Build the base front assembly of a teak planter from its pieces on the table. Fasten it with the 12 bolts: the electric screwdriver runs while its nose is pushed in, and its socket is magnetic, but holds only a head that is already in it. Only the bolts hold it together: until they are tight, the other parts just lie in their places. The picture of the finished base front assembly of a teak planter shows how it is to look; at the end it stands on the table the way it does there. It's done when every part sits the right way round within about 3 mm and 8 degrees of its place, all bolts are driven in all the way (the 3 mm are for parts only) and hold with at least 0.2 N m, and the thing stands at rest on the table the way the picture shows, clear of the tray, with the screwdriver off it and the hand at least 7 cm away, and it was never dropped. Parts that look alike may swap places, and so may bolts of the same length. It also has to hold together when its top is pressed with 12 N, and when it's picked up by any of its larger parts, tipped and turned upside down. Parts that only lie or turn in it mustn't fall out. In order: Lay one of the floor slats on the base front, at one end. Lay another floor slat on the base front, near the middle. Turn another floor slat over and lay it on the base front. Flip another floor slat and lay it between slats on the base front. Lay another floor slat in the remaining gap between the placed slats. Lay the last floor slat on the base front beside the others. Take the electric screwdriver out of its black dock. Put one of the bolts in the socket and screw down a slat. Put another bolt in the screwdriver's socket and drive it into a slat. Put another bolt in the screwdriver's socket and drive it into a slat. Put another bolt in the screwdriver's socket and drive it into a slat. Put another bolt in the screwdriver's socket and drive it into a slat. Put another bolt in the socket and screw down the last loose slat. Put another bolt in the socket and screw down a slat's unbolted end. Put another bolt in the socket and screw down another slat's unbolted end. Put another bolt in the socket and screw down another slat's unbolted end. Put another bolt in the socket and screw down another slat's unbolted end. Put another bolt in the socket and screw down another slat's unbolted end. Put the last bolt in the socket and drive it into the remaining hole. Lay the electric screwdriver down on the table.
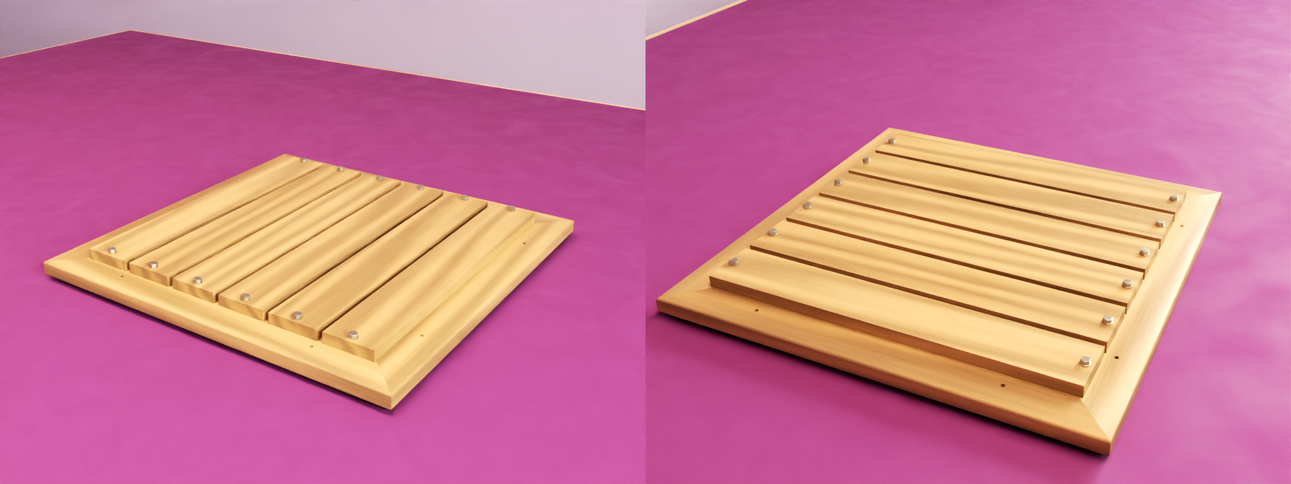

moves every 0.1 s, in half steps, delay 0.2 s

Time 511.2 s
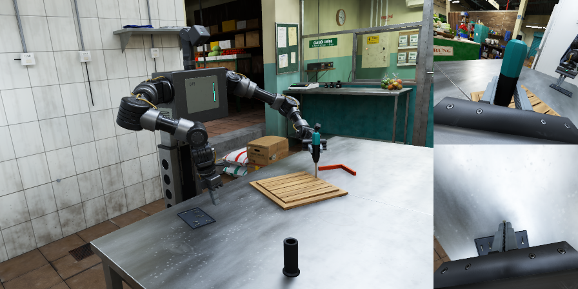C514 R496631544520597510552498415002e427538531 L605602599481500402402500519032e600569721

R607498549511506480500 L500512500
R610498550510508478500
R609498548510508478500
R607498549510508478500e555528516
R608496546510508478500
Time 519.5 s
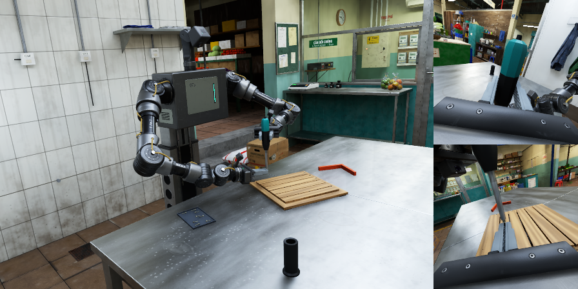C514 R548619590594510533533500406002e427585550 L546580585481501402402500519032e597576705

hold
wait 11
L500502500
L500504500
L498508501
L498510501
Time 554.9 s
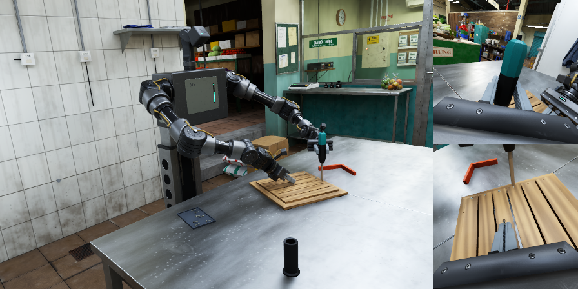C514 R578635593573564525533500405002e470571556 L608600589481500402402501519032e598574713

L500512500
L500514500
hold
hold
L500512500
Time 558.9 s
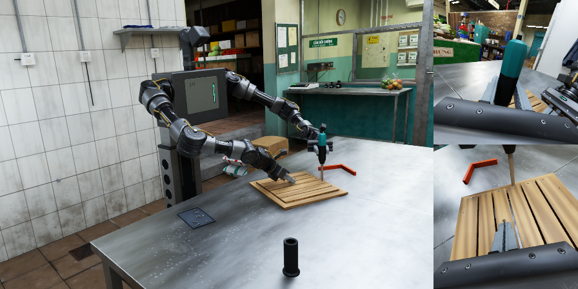C514 R578635593573564525533500405002e470572556 L608601589482500402402501518032e597576713

L500504500
hold
L500506500
hold
hold
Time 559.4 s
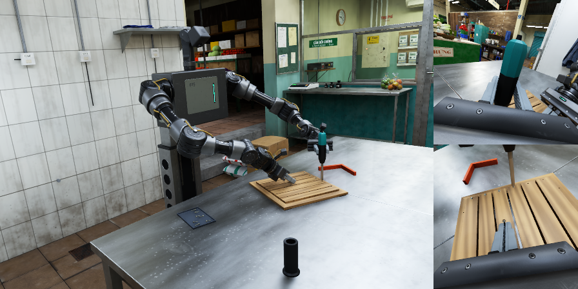C514 R578635593573564525533500405002e470572556 L608600589481500402402501519032e597575714

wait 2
L498510501
L498514501
hold
L500512500
L500514500
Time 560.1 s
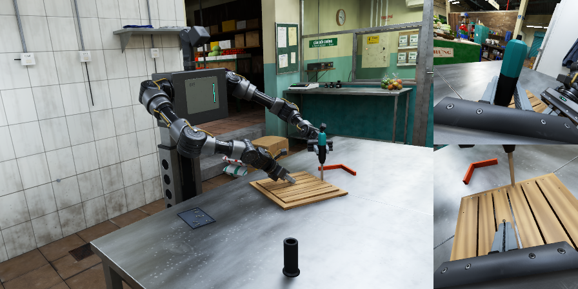C514 R578635593573564525533500405002e470572556 L608601589482500402402501518032e597576714

hold
L500514500
L500514500
hold
hold
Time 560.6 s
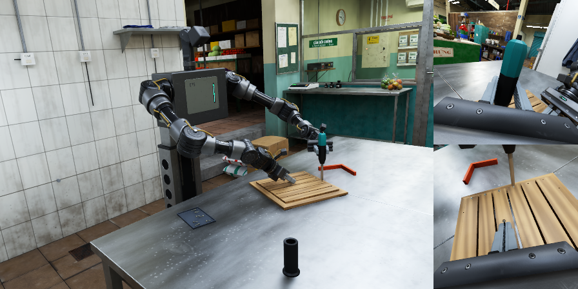C514 R578635593573564525533500405002e470572556 L608601589481500402402501519032e597576713

hold
hold
hold
L500514500
hold
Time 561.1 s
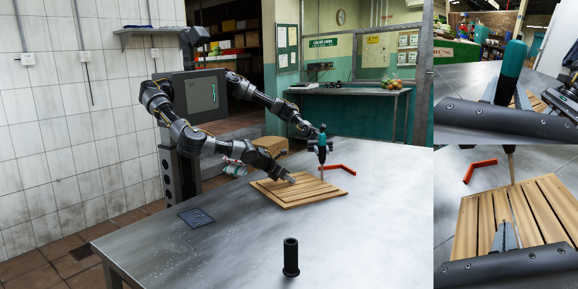C514 R578635593573564525533500405002e470572556 L608601589481500402402501519032e597576713

L500516500
hold
hold
hold
hold
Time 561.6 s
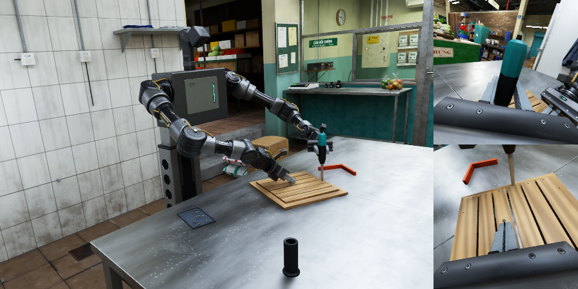C514 R578635593573564525533500405002e470572556 L608601589481500402402501519032e597576713

hold
hold
hold
hold
hold
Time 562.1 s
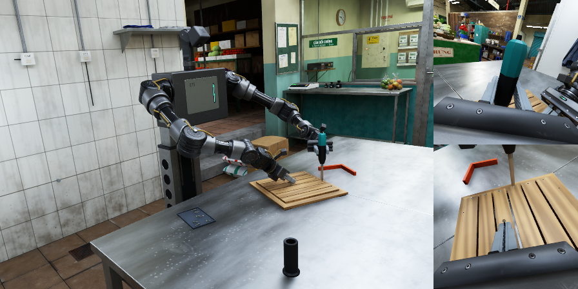C514 R578635593573564525533500405002e470572556 L608601589481500402402501519032e597576713

hold
hold
L500514500
hold
hold
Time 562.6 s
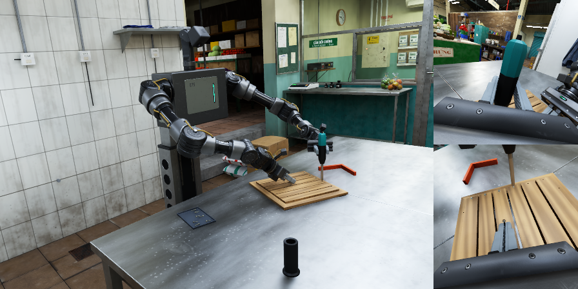C514 R578635593573564525533500405002e470572556 L608601589481500402402501519032e597576713

L500516500
hold
hold
hold
hold
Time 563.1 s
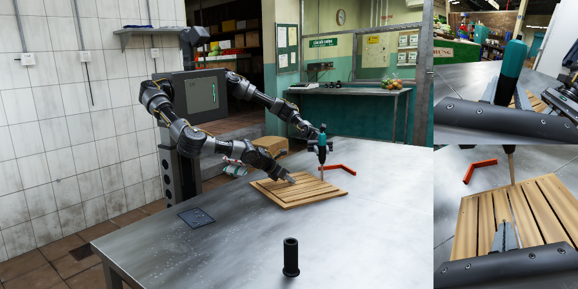C514 R578635593573564525533500405002e470572556 L608601589481500402402501519032e597576713

hold
hold
hold
hold
Le494510500
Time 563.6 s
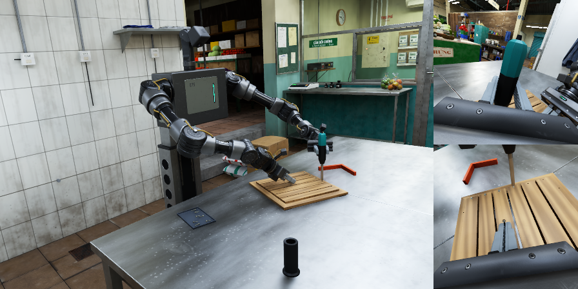C514 R578635593573564525533500405002e470572556 L608601589481500402402501519032e597576713

hold
hold
hold
hold
hold
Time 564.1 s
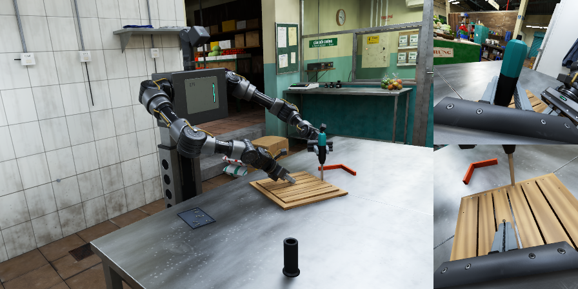C514 R578635593573564525533500405002e470572556 L608601589481500402402501519032e597577713

hold
hold
hold
hold
hold
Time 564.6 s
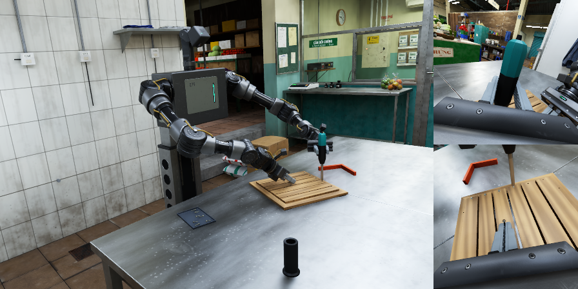C514 R578635593573564525533500405002e470572556 L608601589481500402402501519032e597577713

hold
hold
hold
hold
hold
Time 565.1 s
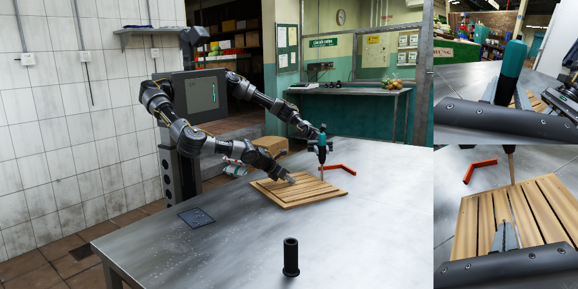C514 R578635593573564525533500405002e470572556 L608601589481500402402501519032e597577713

hold
hold
hold
hold
hold
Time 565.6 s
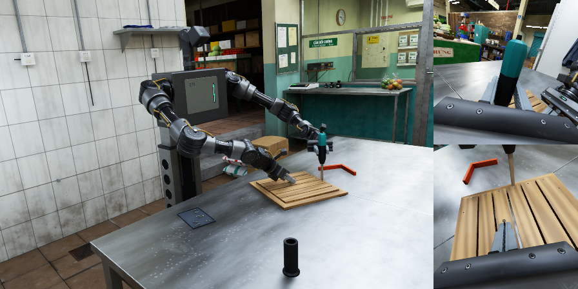C514 R578635593573564525533500405002e470572556 L608601589481500402402501519032e597577713

hold
hold
hold
hold
hold
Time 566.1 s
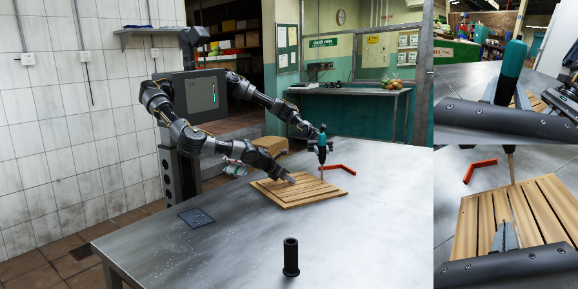C514 R578635593573564525533500405002e470572556 L608601589481500402402501519032e597577713

hold
hold
hold
hold
hold
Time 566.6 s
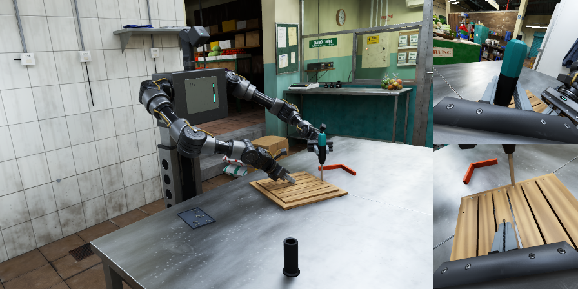C514 R578635593573564525533500405002e470572556 L608601589481500402402501519032e597577713

hold
hold
hold
hold
hold
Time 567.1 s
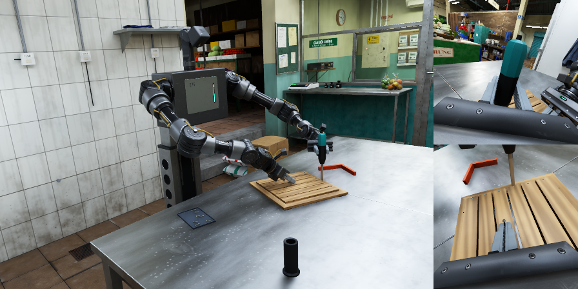C514 R578635593573564525533500405002e470572556 L608601589481500402402501519032e597577713

hold
hold
hold
hold
hold
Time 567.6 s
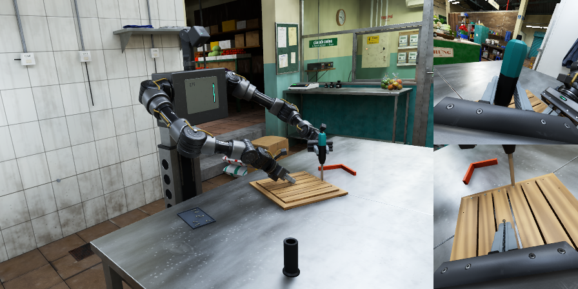C514 R578635593573564525533500405002e470572556 L608601589481500402402501519032e597577713

hold
hold
hold
hold
hold
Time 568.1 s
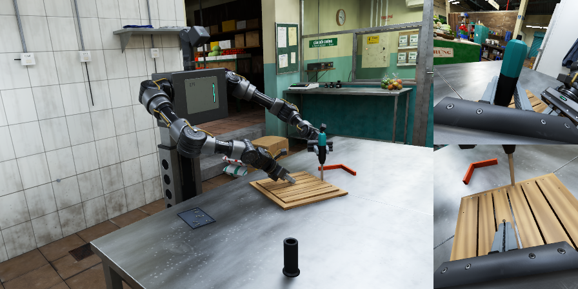C514 R578635593573564525533500405002e470572556 L608601589481500402402501519032e597577713

hold
hold
hold
hold
hold
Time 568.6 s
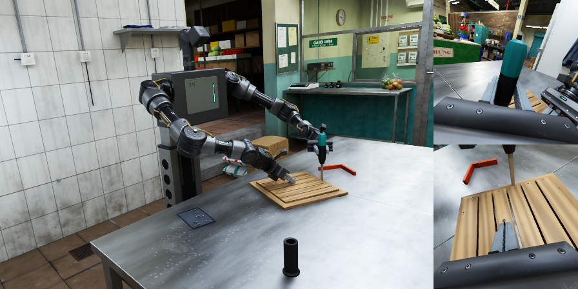C514 R578635593573564525533500405002e470572556 L608601589481500402402501519032e597577713

hold
hold
hold
hold
hold
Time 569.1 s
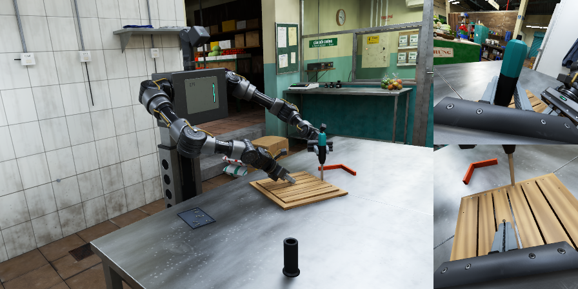C514 R578635593573564525533500405002e470572556 L608601589481500402402501519032e597577713

hold
L500514500
L500514500
hold
hold
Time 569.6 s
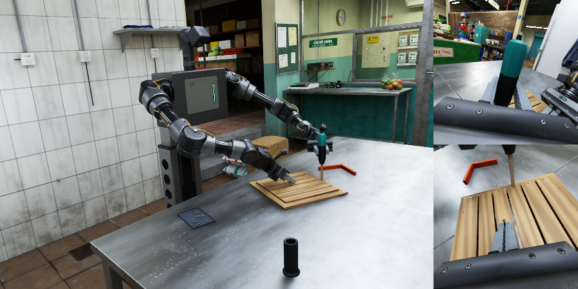C514 R578635593573564525533500405002e470572556 L608601589481500402402501519032e596577713

hold
L500514500
hold
L500516500
hold
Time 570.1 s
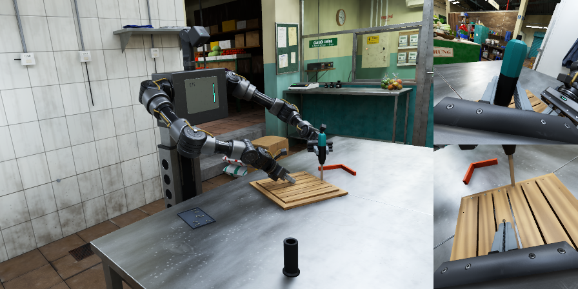C514 R578635593573564525533500405002e470572556 L608601589481500402402501519032e596577713

hold
hold
hold
hold
hold
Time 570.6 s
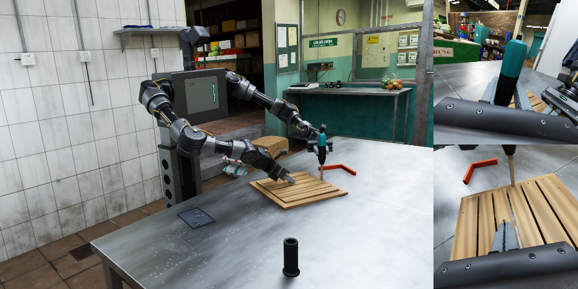C514 R578635593573564525533500405002e470572556 L608602589481500402402501519032e596577713

hold
hold
hold
hold
hold
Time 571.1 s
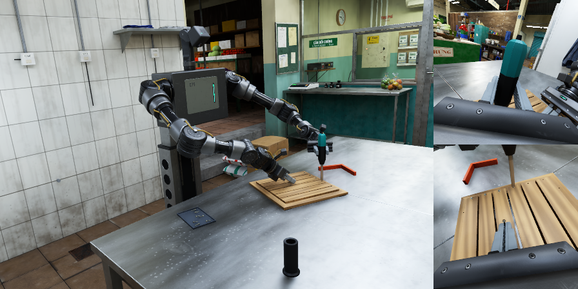C514 R578635593573564525533500405002e470572556 L608602589481500402402501519032e596577713

hold
L500514500
hold
hold
hold
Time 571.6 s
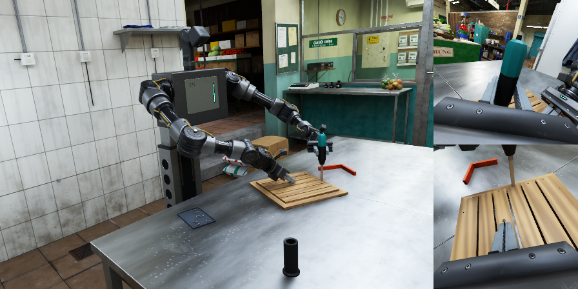C514 R578635593573564525533500405002e470572556 L608602589481500402402501519032e596577713

L502514499
hold
hold
L500514500
hold
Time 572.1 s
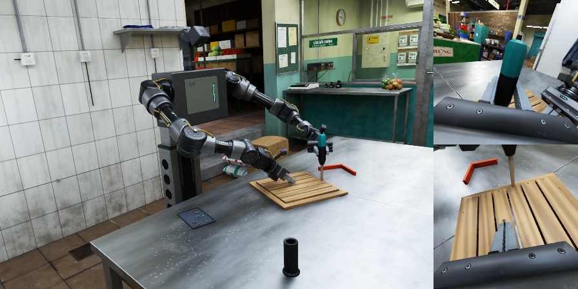C514 R578635593573564525533500405002e470572556 L608602589481500402402500519032e596577713

hold
hold
hold
L500514500
hold
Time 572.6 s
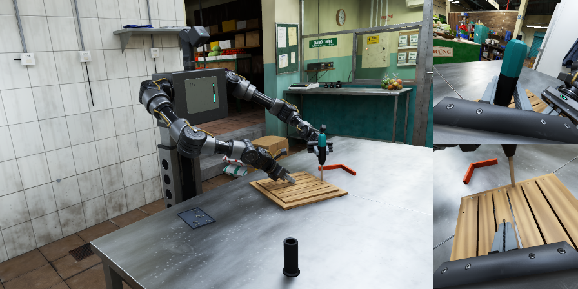C514 R578635593573564525533500405002e470572556 L608602589481500402402501519032e596577713

hold
hold
L501514502
hold
hold
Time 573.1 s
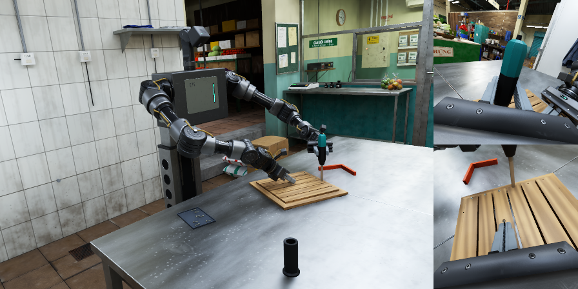C514 R578635593573564525533500405002e470572556 L608602589481500402402501519032e596577713

L500514500
hold
L500516500
hold
hold
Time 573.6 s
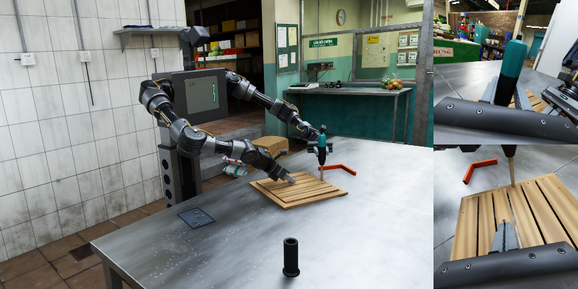C514 R578635593573564525533500405002e470572556 L608602589481500402402501519032e596577713

hold
hold
hold
hold
hold
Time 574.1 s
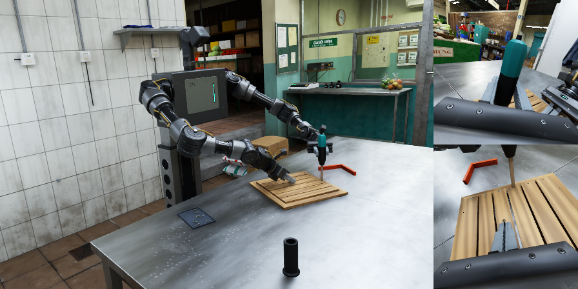C514 R578635593573564525533500405002e470572556 L608603589481500402402501519032e596577713

hold
hold
hold
hold
L501514502
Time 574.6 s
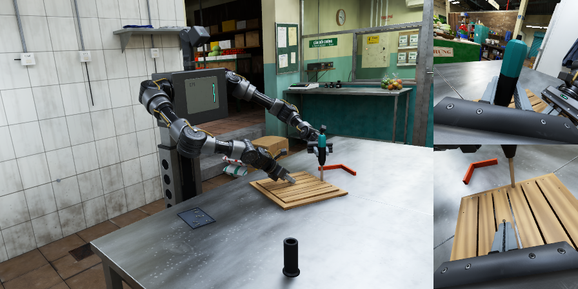C514 R578635593573564525533500405002e470572556 L608603589481500402402501519032e596577713

hold
L499514503
hold
hold
hold
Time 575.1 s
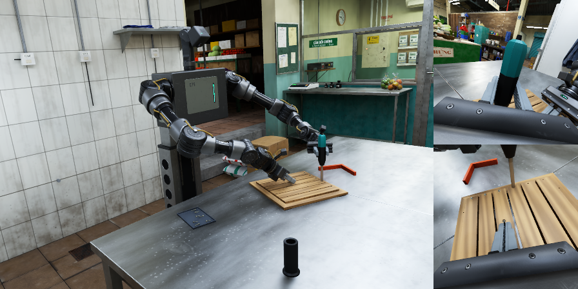C514 R578635593573564525533500405002e470571556 L608603589482499402402501518032e596578713

L501516502
hold
hold
hold
hold
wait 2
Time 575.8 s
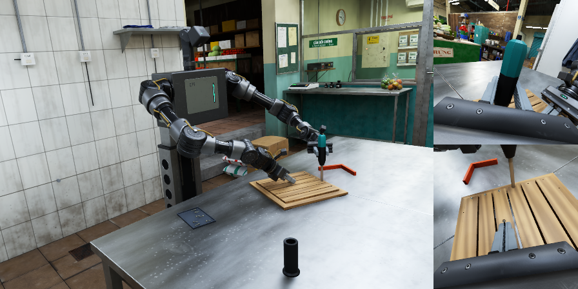C514 R578635593573564525533500405002e470572556 L608603589481499402402501519032e596578713

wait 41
L498512501
L498506501
L501498502
L501494502
L501490502
L501482502
R499502498 L499472503
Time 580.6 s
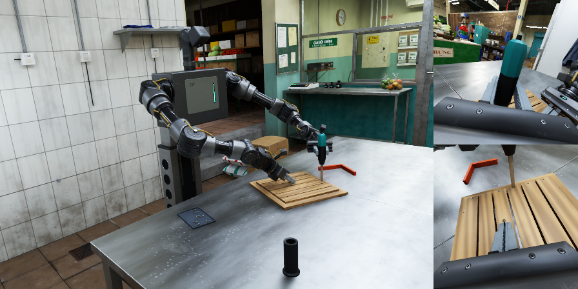C514 R578635593573564525533500406002e470571556 L608602589482500402402501518032e596577714

R499494498 L494466502
R497484499500500500500 L483468499
R497470497 L461466497
R491468499503500495500 L434466495
R483472499503500491500 L412464494
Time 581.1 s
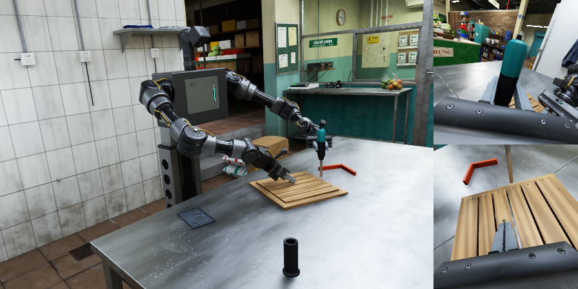C514 R578633593573564525533500406002e470570555 L606595589482501402402500518032e598574717

R473480500504500486500 L404464494
R463484497507500481500 L400462495498502501500
R455484497509500476500 L398464496
R446482496510498470500e417532482 L398464494
R442480495511500467500 L400464493
